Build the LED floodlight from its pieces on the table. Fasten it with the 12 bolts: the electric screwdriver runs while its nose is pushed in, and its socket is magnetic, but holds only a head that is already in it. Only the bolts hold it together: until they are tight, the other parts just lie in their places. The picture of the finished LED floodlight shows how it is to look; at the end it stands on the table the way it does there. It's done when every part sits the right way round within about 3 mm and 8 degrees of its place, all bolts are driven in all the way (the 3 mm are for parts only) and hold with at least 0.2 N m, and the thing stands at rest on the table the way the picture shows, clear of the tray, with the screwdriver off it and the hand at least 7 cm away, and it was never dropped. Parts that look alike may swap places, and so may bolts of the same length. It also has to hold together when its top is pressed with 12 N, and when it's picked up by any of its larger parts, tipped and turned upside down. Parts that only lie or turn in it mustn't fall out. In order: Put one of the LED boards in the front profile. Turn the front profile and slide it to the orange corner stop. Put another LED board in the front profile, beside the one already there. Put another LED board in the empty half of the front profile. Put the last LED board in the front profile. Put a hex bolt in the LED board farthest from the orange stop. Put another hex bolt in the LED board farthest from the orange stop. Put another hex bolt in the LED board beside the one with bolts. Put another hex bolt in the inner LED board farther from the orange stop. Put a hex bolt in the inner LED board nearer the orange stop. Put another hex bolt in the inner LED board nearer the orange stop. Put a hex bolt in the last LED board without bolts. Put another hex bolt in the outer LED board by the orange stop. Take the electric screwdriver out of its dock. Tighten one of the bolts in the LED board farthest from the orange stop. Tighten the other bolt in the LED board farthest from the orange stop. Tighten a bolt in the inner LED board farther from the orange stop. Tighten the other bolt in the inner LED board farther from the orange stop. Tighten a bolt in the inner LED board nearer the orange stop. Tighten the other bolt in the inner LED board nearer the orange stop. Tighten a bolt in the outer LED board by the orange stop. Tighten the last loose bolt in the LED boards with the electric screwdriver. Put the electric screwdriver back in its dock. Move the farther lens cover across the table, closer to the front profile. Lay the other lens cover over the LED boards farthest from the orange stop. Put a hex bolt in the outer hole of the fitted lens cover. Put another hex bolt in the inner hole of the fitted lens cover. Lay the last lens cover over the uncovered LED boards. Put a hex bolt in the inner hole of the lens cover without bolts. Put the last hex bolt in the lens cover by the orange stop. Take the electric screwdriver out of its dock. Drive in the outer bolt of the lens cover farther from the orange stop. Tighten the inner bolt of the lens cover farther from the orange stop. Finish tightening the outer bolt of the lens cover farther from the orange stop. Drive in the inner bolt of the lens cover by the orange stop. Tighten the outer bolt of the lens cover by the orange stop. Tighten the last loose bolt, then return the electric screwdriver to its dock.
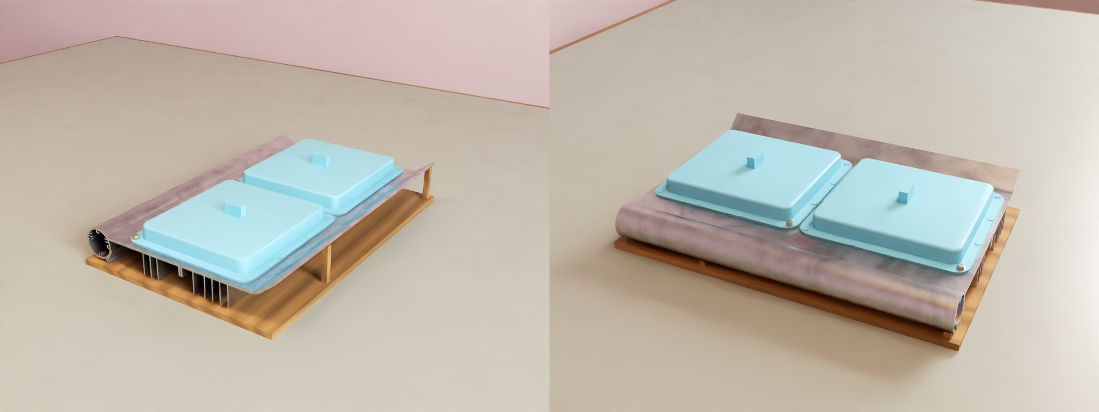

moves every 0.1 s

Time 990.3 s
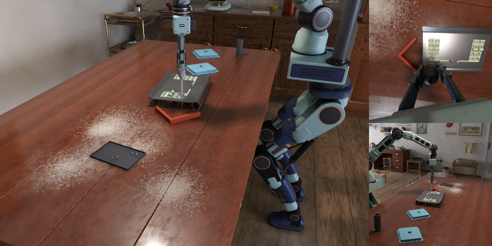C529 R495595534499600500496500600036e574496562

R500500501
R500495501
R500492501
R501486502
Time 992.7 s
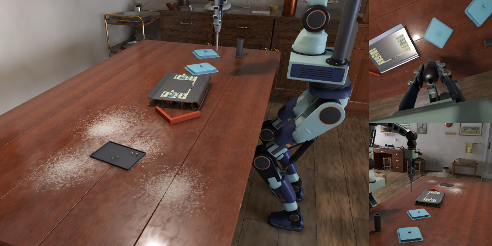C529 R539569614499600500540500592036e618471583

R522496546501507500500
R522496545501507499500
R522494545501507499500
R522494545501508500500
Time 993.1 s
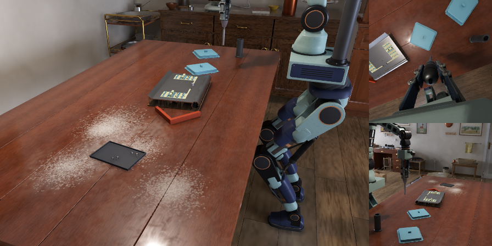C529 R551567636500600500551500586036e619471586

R524496545501508500500
R524497544500507500500
R523498545500507500500
R524498546501508499500
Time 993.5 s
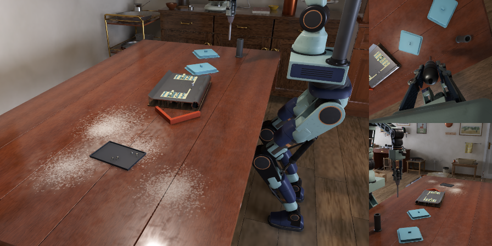C529 R562566655499600500561501580036e617472591

R524497546501508499500
R522497545501507500500
R522499545501507500500
R522502543501508500500
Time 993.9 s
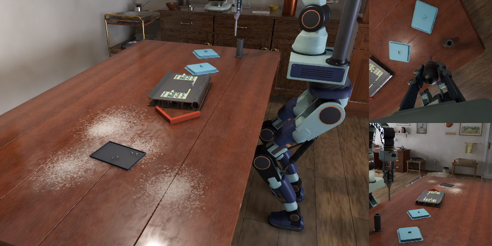C529 R573565675500600500569500572036e613475599

R522503542501508500500
R522503542501508500500
R520506541501508500500
R516509534501506500500
